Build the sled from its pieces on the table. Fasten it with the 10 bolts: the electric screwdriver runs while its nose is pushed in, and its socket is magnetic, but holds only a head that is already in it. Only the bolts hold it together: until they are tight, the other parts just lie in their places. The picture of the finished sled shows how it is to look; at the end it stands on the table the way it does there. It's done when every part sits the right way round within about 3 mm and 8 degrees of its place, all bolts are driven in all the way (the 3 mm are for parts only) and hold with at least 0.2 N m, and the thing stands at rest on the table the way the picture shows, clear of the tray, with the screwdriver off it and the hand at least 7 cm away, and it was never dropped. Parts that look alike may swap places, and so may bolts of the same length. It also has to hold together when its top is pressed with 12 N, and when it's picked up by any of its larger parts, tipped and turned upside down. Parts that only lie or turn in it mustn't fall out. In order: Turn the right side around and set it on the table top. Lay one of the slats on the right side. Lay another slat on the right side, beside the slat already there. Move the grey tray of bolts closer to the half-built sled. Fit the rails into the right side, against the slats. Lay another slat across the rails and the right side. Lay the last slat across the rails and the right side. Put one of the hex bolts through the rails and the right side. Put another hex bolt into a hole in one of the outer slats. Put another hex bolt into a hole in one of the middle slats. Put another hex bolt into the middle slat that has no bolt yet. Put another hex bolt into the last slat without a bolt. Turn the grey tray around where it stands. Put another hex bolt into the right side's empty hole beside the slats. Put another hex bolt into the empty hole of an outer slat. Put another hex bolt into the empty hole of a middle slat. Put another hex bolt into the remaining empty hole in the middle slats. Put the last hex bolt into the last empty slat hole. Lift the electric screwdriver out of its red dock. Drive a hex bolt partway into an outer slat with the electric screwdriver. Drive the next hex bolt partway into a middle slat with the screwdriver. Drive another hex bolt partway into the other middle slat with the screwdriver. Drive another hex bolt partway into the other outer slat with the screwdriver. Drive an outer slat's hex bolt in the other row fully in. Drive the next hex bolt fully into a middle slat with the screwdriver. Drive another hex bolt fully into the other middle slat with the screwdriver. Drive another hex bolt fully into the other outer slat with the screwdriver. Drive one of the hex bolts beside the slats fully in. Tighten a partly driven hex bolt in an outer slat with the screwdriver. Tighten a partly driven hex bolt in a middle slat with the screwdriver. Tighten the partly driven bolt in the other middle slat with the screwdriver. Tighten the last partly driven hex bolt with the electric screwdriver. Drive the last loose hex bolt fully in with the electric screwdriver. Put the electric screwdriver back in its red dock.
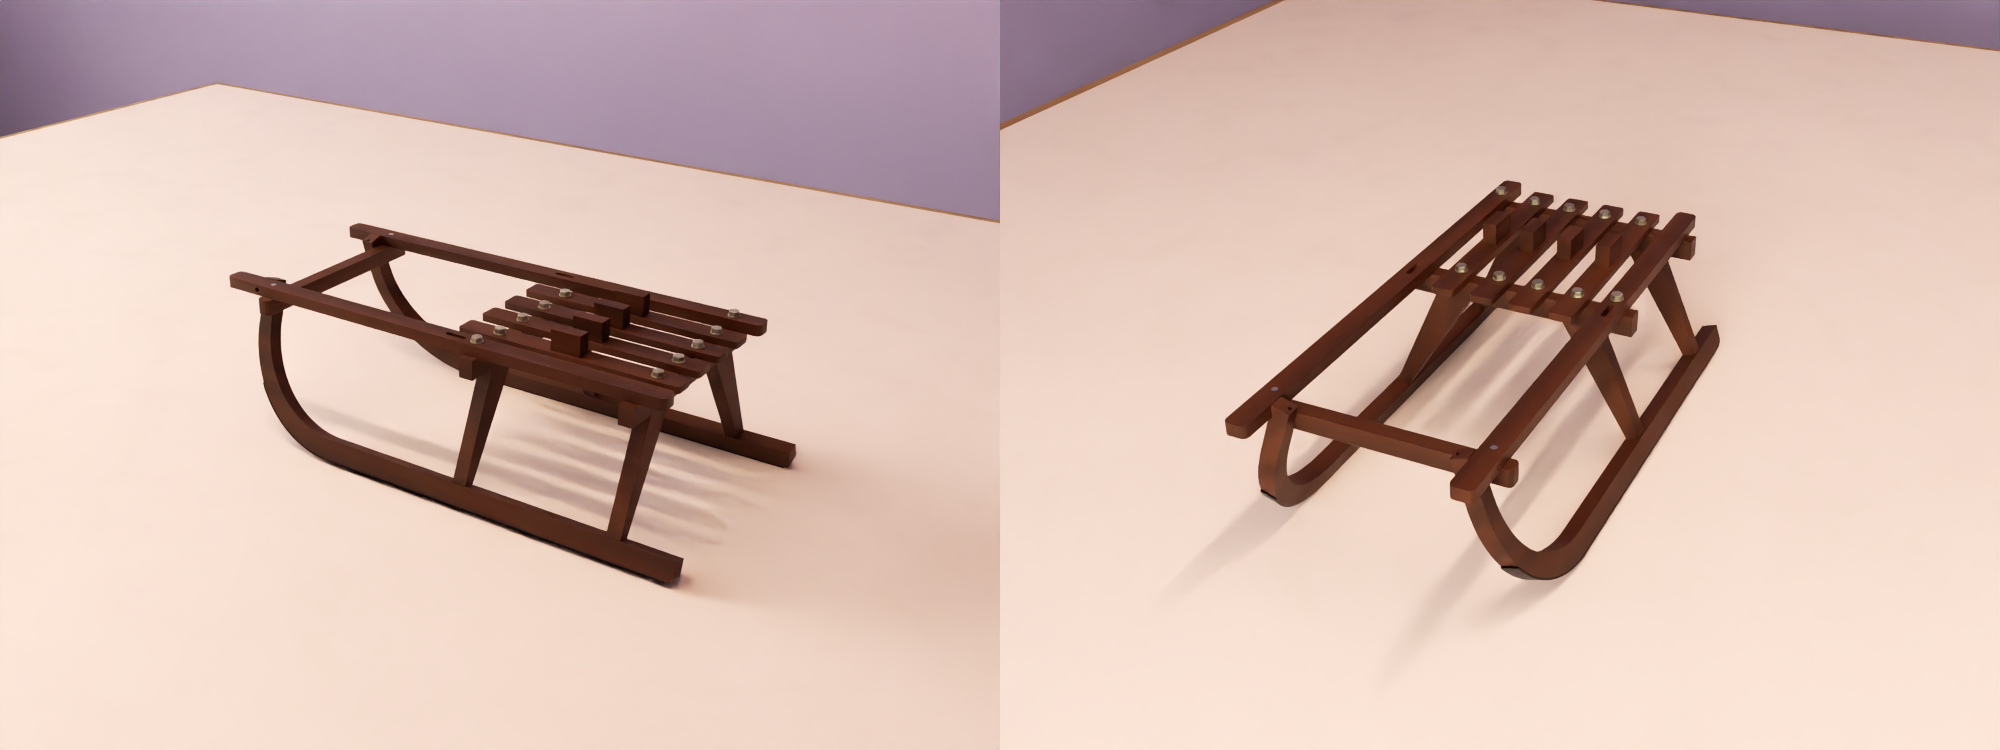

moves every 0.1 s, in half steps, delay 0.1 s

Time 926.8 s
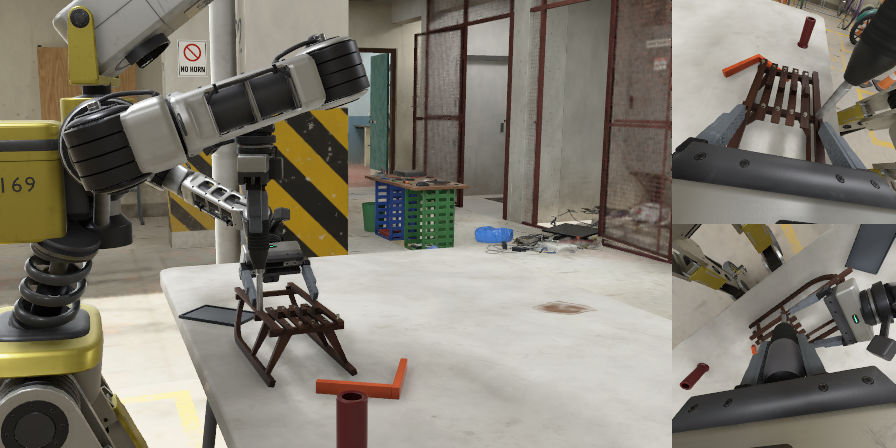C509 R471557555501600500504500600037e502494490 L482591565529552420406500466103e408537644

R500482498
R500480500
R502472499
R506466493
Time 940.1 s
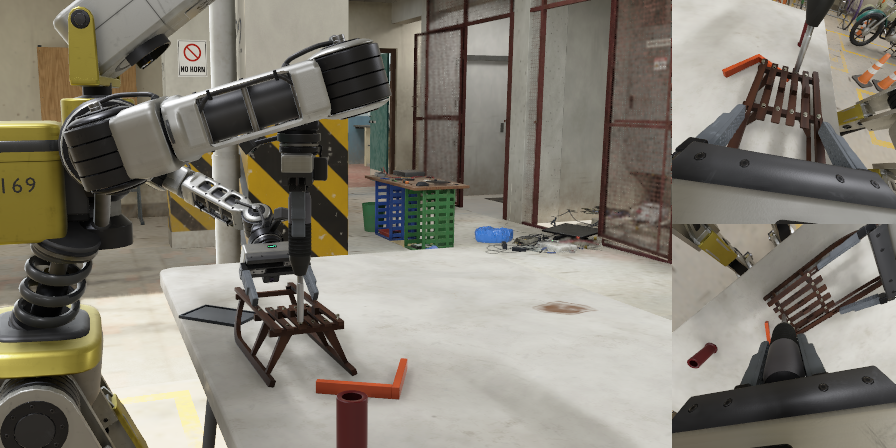C509 R489555536500600500504500600037e507496466 L482591565529552420406500466103e408537644

R500508500
R500512500
R502512500
R502510500
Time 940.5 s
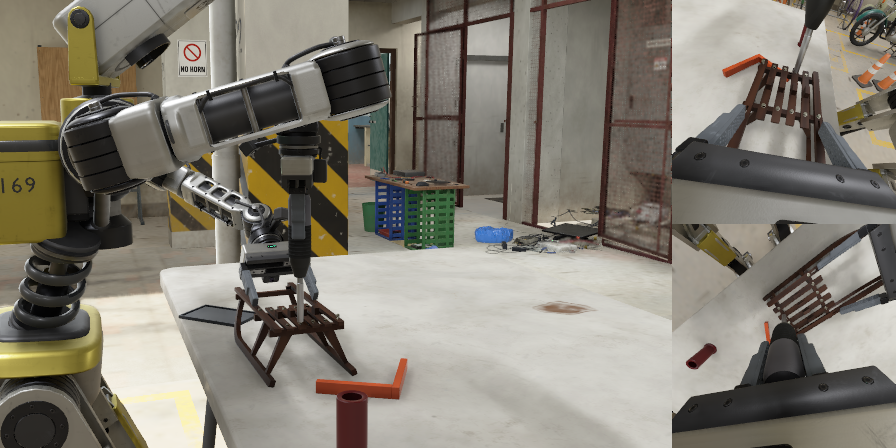C509 R489556536500600500504500600037e507497466 L482591565529552420406500466103e408537644

R500510500
R500508500500500500500
hold
R502508500
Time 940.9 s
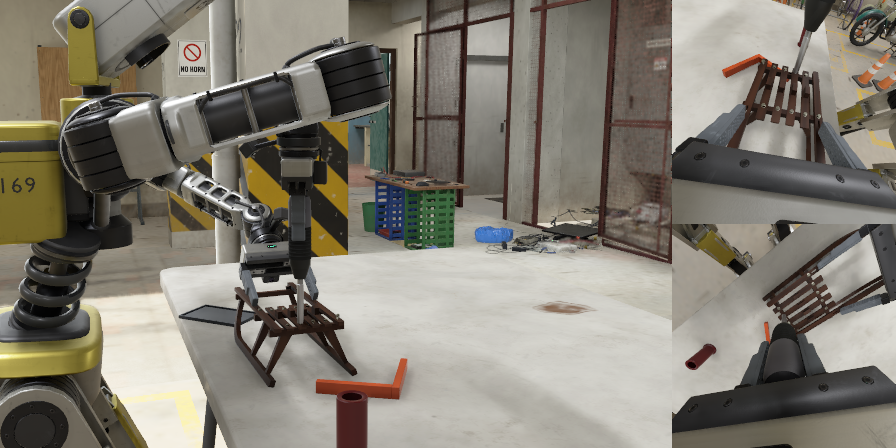C509 R489557536500600500504500600037e507497466 L482591565529552420406500466103e408537644

R502510500
hold
R500508500
hold
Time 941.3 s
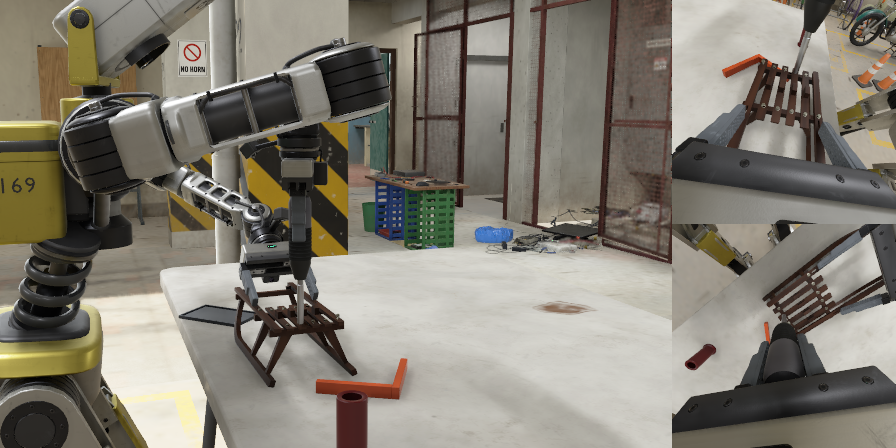C509 R489557536500600500504500600037e508497466 L482591565529552420406500466103e408537644

hold
hold
hold
hold
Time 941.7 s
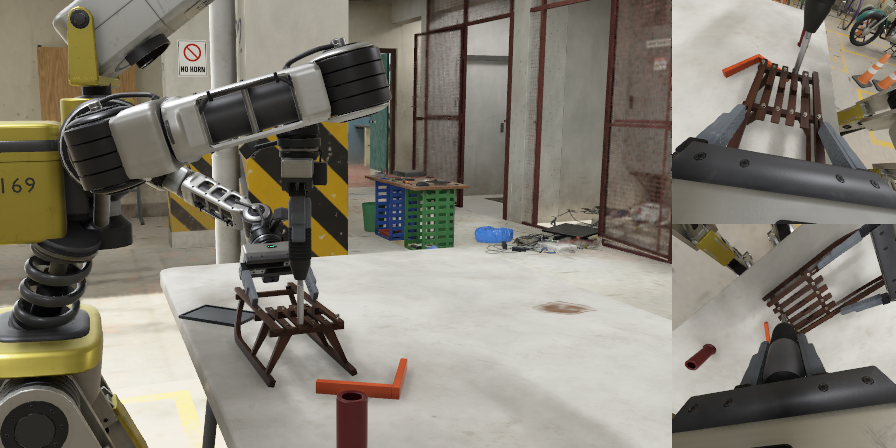C509 R489557536500600500504500600037e508497466 L482591565529552420406500466103e408537644

R502508500
hold
hold
R500508500
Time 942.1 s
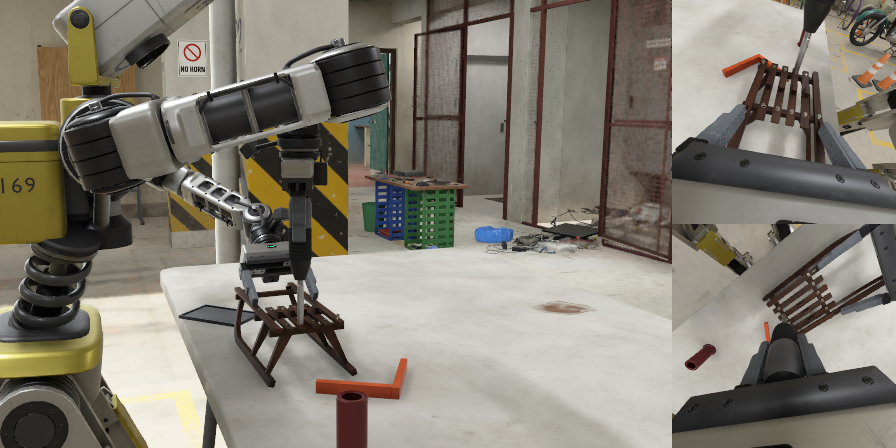C509 R489557536500600500504500600037e508497466 L482591565529552420406500466103e408537644

hold
hold
hold
hold
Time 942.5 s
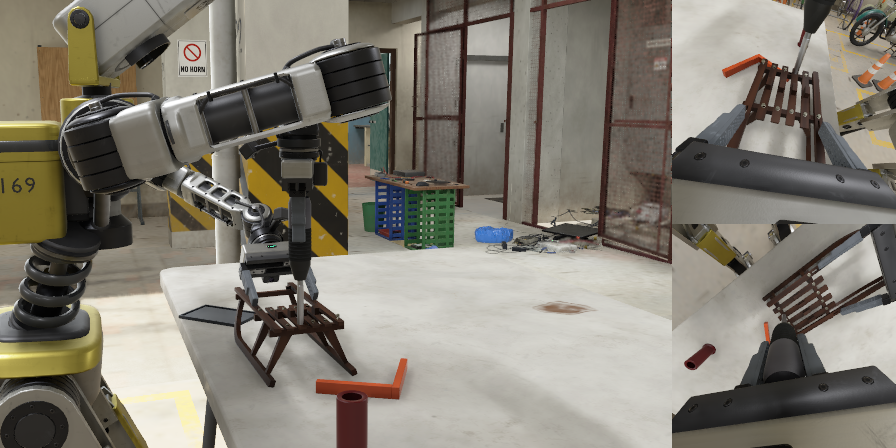C509 R489557536500600500503500600037e508497466 L482591565529552420406500466103e408537644

hold
hold
hold
hold
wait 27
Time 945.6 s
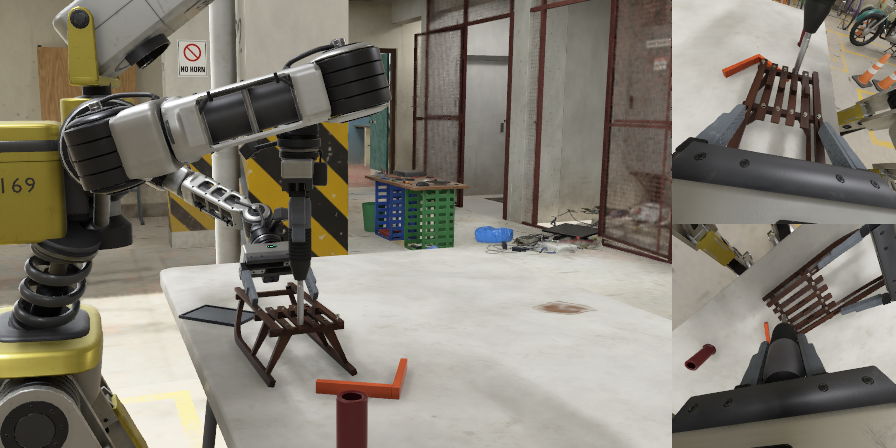C509 R489557536500600500504500600037e508497466 L482591565529552420406500466103e408537644

hold
R502502500
R502490500
R500480500
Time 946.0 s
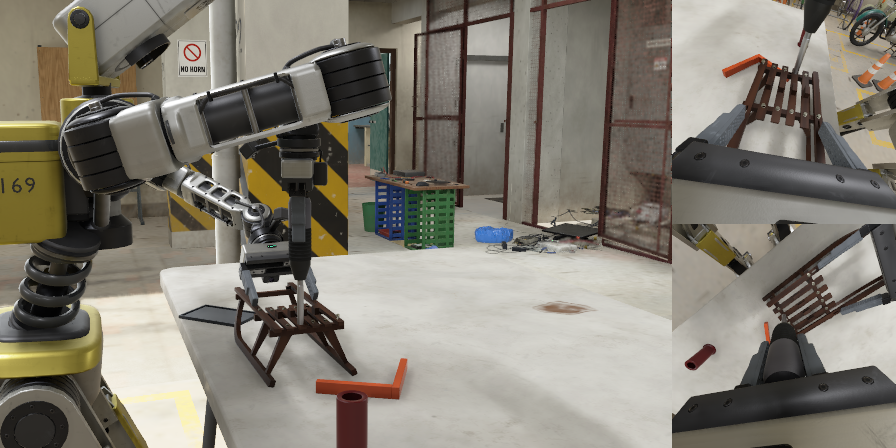C509 R489557536500600500504500600037e507497466 L482591565529552420406500466103e408537644

R500476500
R505476503
R521486507e498490501
R526498511
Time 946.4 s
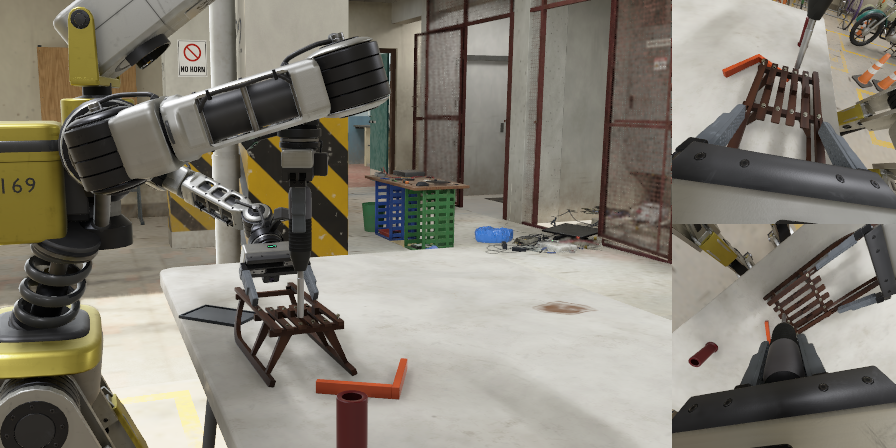C509 R490553536500600500504500600037e507496466 L482591565529552420406500466103e408537644

R520508509500500498500
R511512505
hold
hold
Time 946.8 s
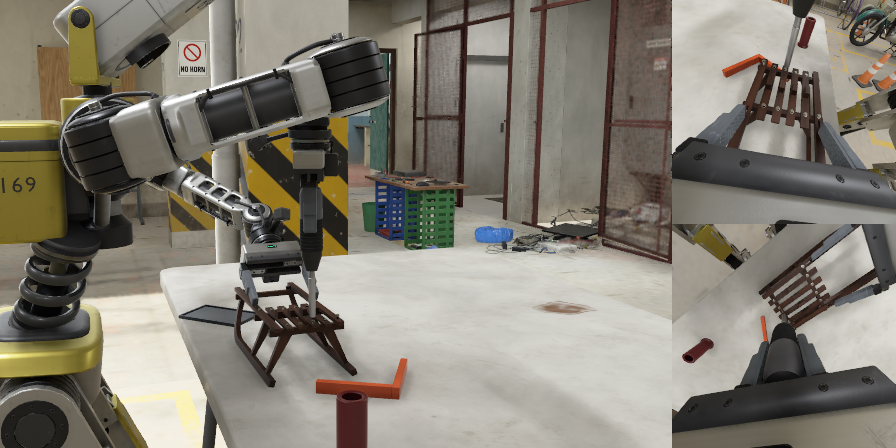C509 R494554538501600500504500600037e507496466 L482591565529552420406500466103e408537644

hold
hold
hold
hold
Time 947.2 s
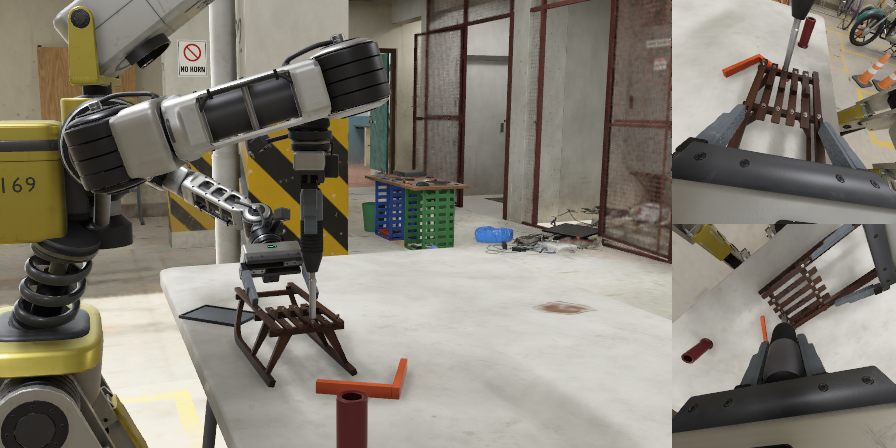C509 R494554538501600500504500600037e507496466 L482591565529552420406500466103e408537644

hold
hold
hold
hold
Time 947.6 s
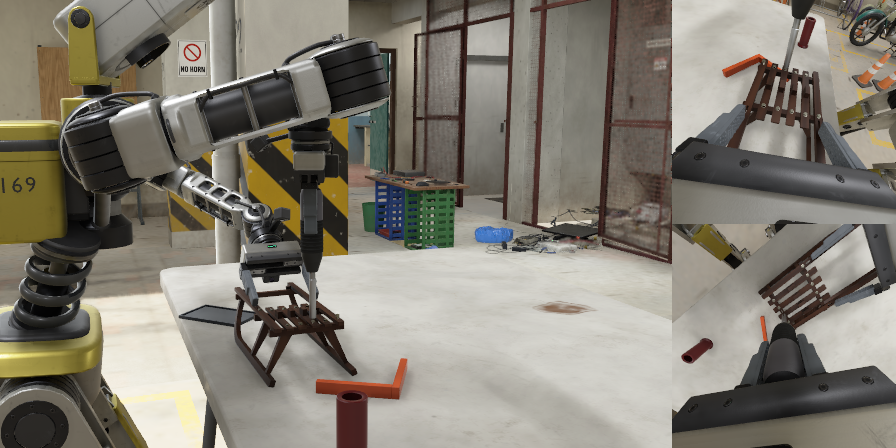C509 R494554538501600500504500600037e507496466 L482591565529552420406500466103e408537644

hold
hold
hold
hold
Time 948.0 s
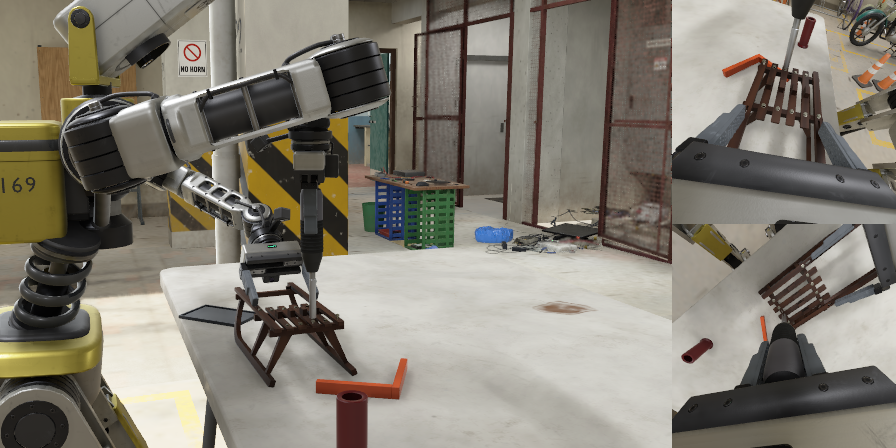C509 R494554538501600500504500600037e507496466 L482591565529552420406500466103e408537644

hold
hold
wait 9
R502500500
R502502500
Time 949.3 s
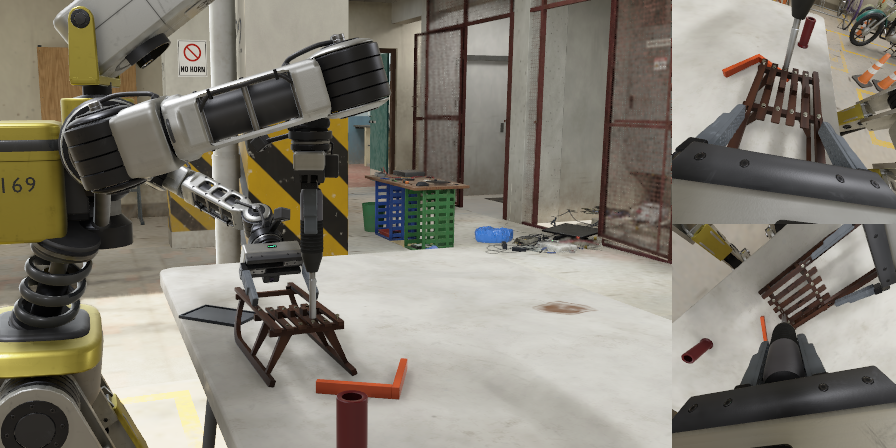C509 R494554538501600500504500600037e507496466 L482591565529552420406500466103e408537644

R500504500
R500506500
R500506500
R502508500
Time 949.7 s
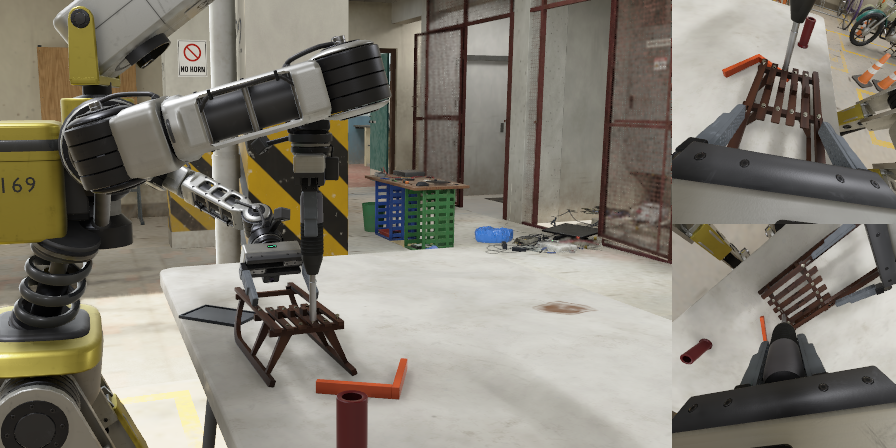C509 R494555538501600501504499600037e507497466 L482591565529552420406500466103e408537644

R502512500
R502512500
hold
R500510500
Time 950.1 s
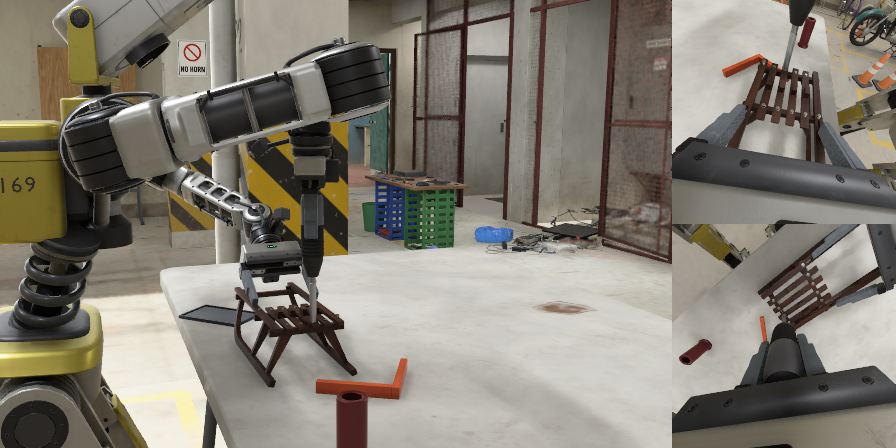C509 R494556538500600500504500600037e508497467 L482591565529552420406500466103e408537644

R500510502
hold
hold
hold
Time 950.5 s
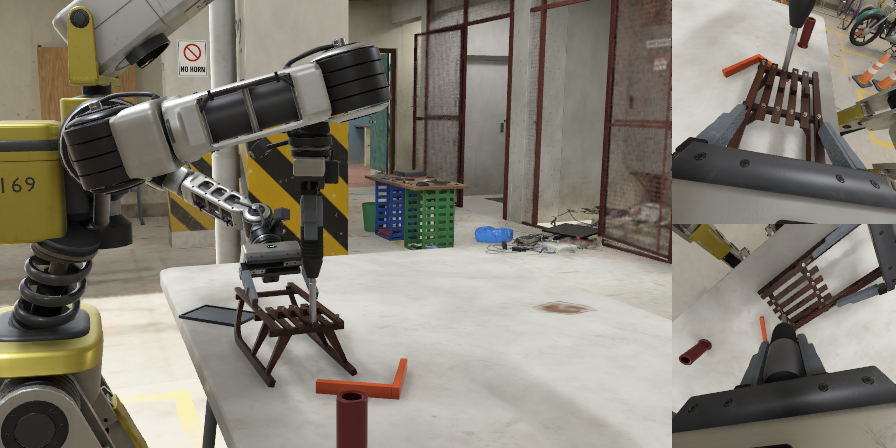C509 R494557538501600500504500600037e508497467 L482591565529552420406500466103e408537644

R502508500
hold
hold
hold
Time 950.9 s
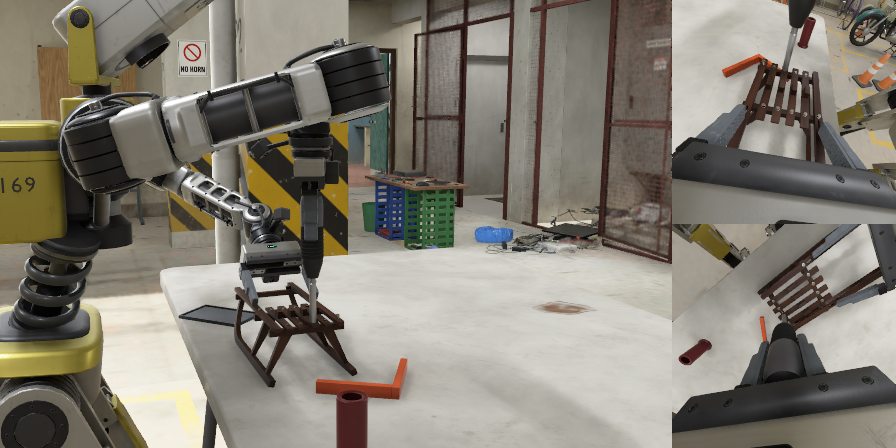C509 R494557538501600500504500600037e508497467 L482591565529552420406500466103e408537644

R500508500
hold
hold
R502508500
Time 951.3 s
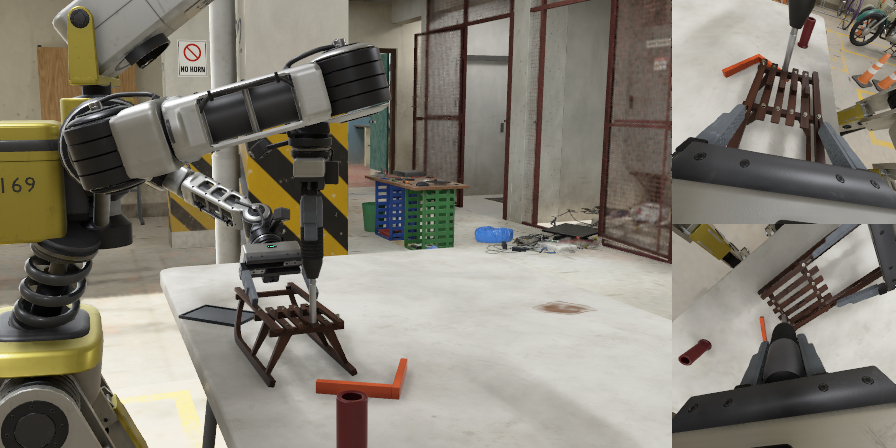C509 R494557538501600500504500600037e508497467 L482591565529552420406500466103e408537644

hold
hold
hold
R500508500
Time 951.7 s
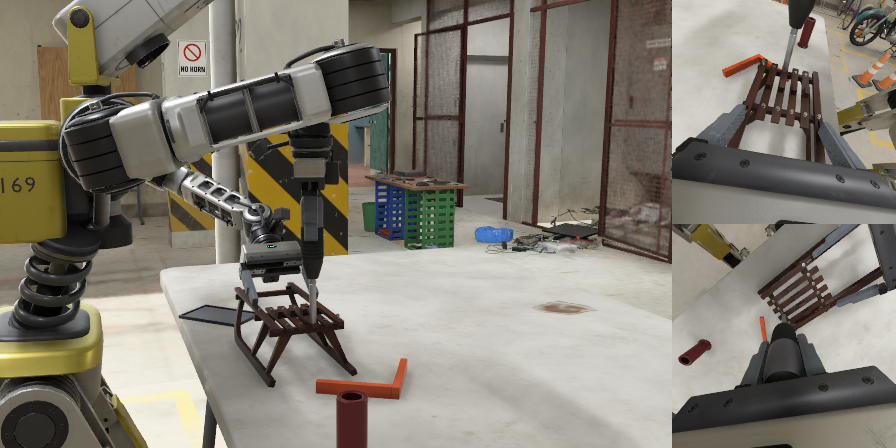C509 R494557538501600500504500600037e508498467 L482591565529552420406500466103e408537644

hold
hold
hold
hold
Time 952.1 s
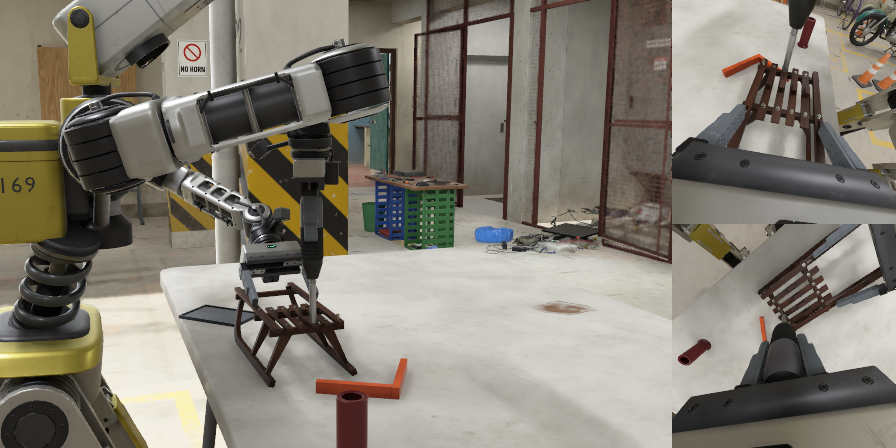C509 R494557538501600500504500600037e508498467 L482591565529552420406500466103e408537644

hold
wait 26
R502502500
R502488500
R502478500
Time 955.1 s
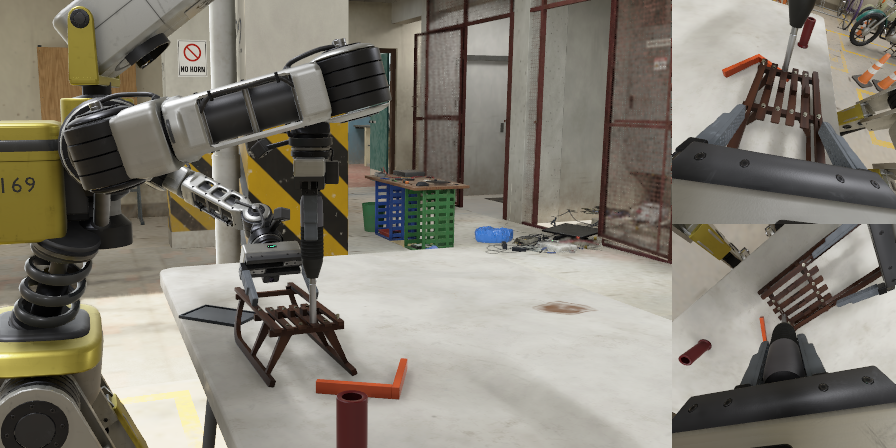C509 R494556538501600500504500600037e508497467 L482591565529552420406500466103e408537644

R502474500
R507476504
R520486509
R526498513
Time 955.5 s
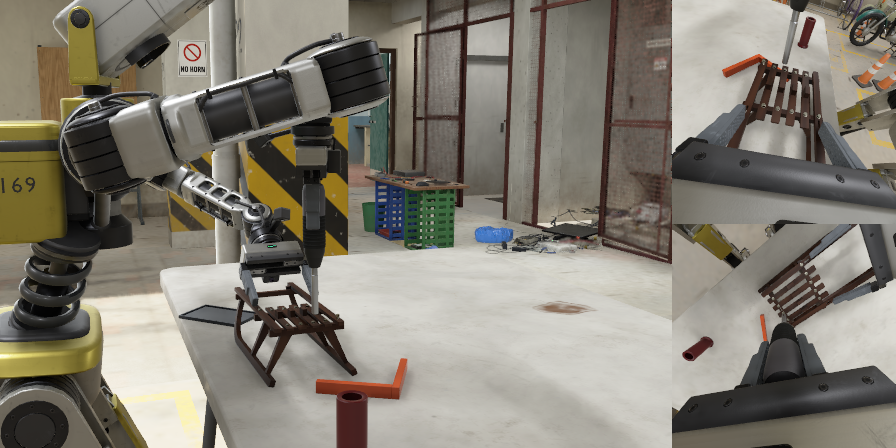C509 R496552538501600500504500600037e507496466 L482591565529552420406500466103e408537644

R520510509
R513512505
R506506501
hold
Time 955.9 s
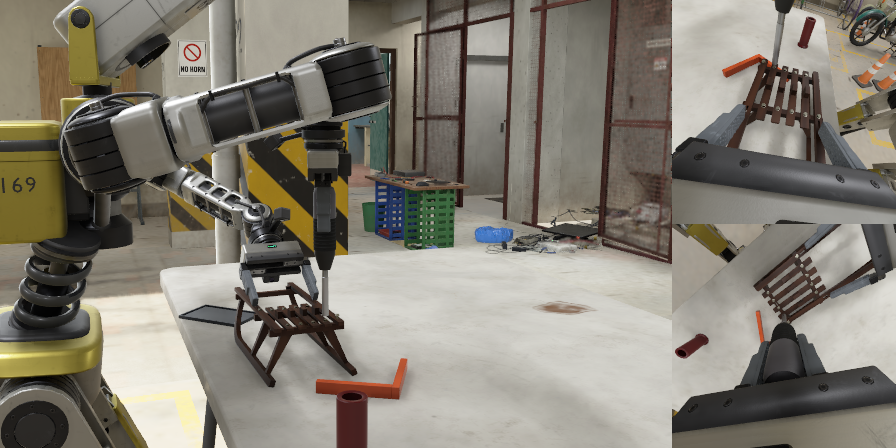C509 R500554540501600500504500600037e507497468 L482591565529552420406500466103e408537644

hold
hold
hold
hold
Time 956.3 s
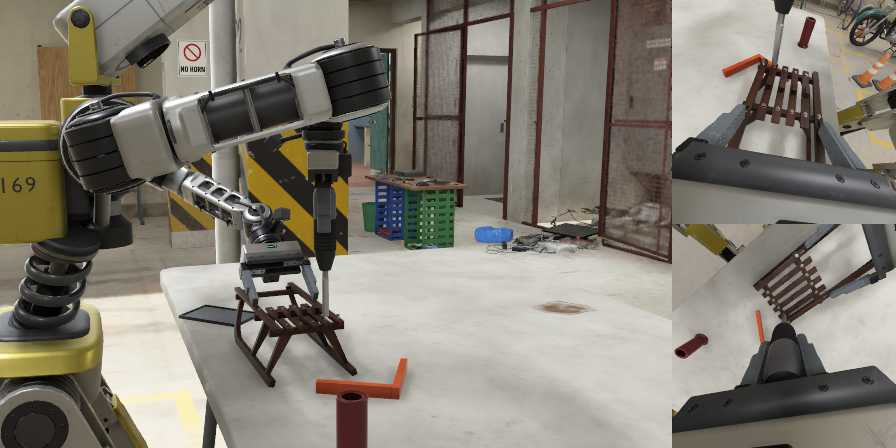C509 R500554540501600500504500600037e508497468 L482591565529552420406500466103e408537644

hold
hold
hold
hold
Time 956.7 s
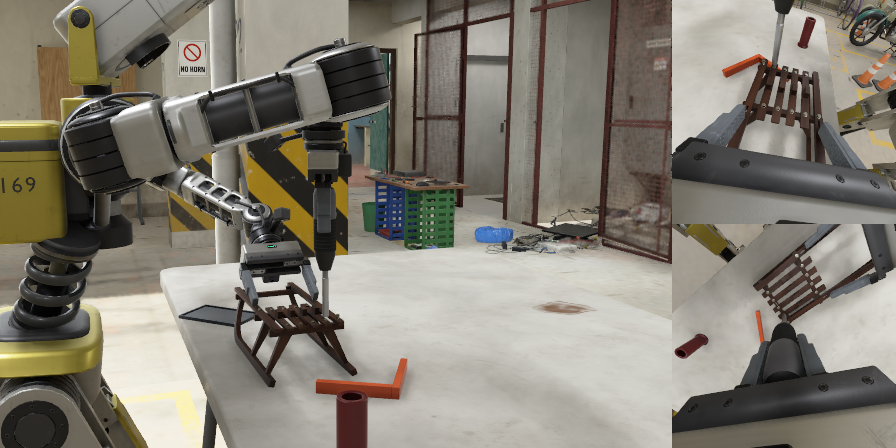C509 R500554540501600500504500600037e508497468 L482591565529552420406500466103e408537644

hold
hold
hold
hold
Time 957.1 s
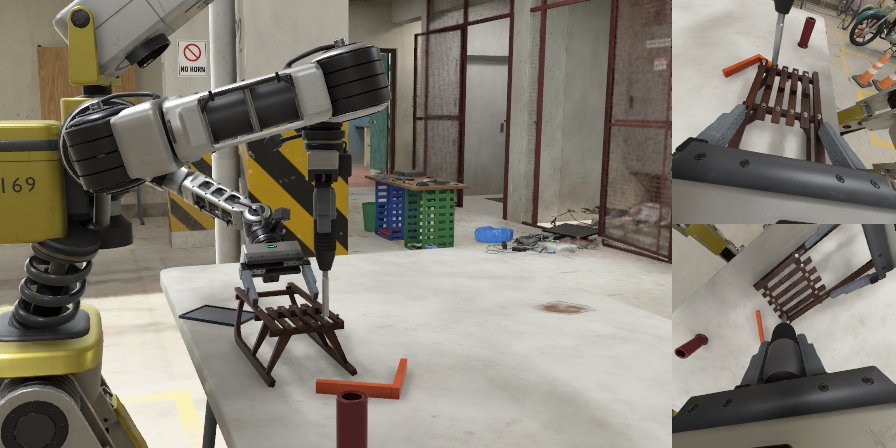C509 R500554540501600500504500600037e508497468 L482591565529552420406500466103e408537644

hold
hold
hold
hold
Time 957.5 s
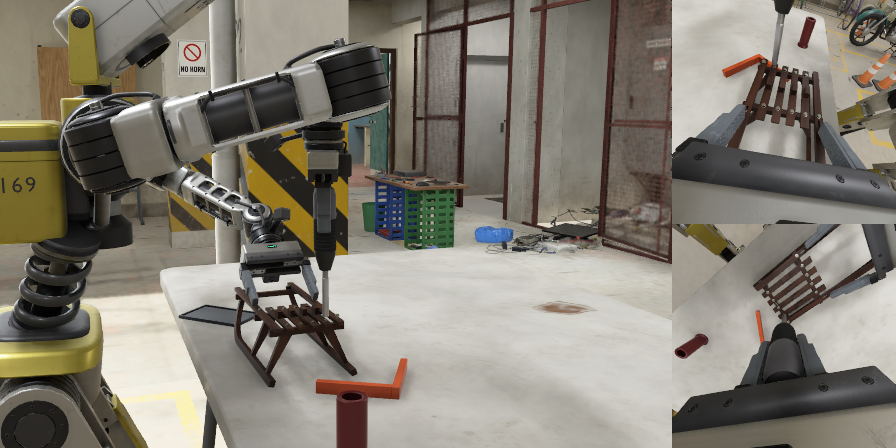C509 R500554540501600500504500600037e508497468 L482591565529552420406500466103e408537644

hold
hold
hold
hold
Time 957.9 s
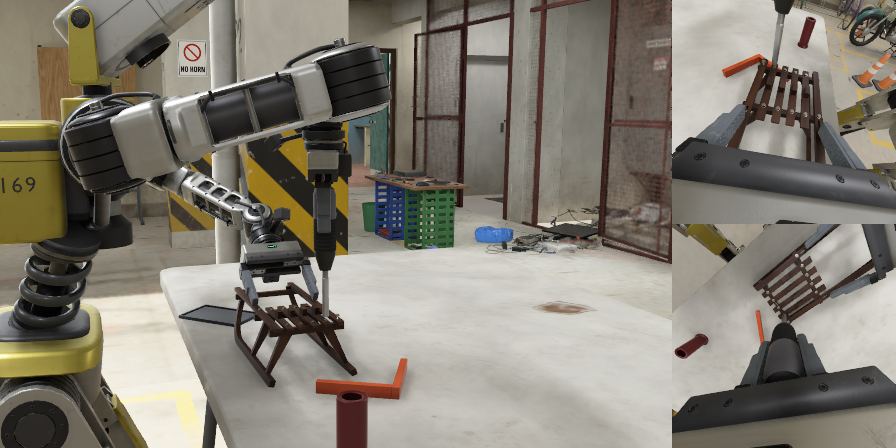C509 R500554540501600500504500600037e508497468 L482591565529552420406500466103e408537644

hold
hold
R500500500
R500504500
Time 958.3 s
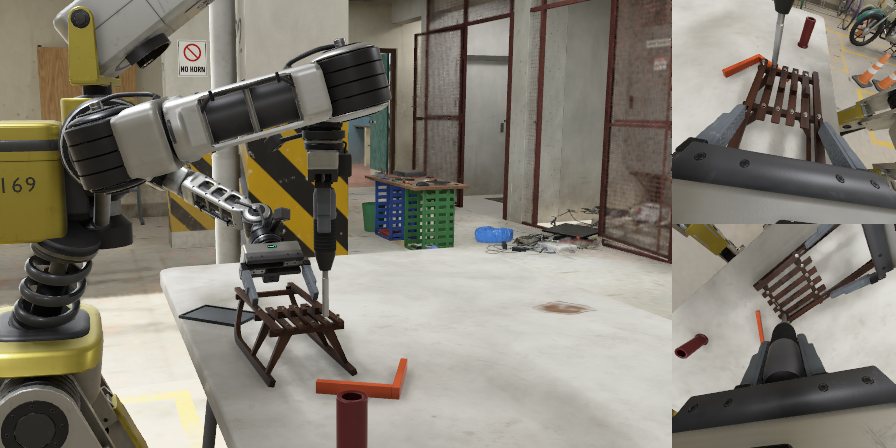C509 R500554540501600500504500600037e508497468 L482591565529552420406500466103e408537644

R500504500
R500504500
R500504500498500500500
R500506500
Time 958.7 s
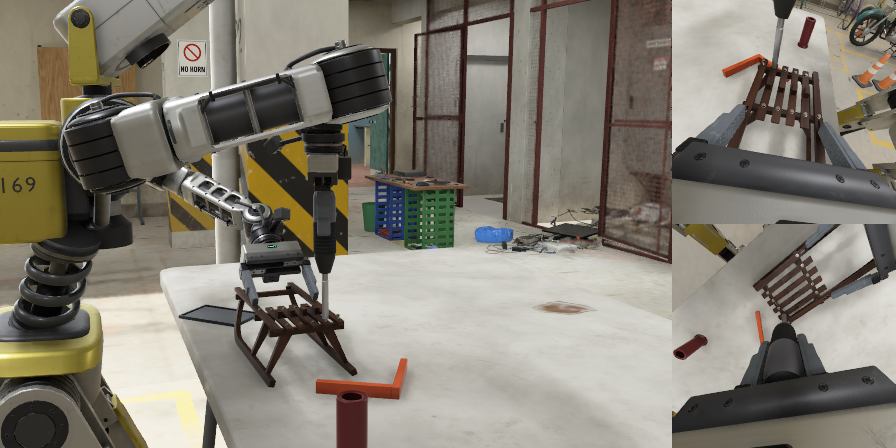C509 R499555540501600500504500600037e508498468 L482591565529552420406500466103e408537644

R500508500
R500512500
R500512500
R502512500
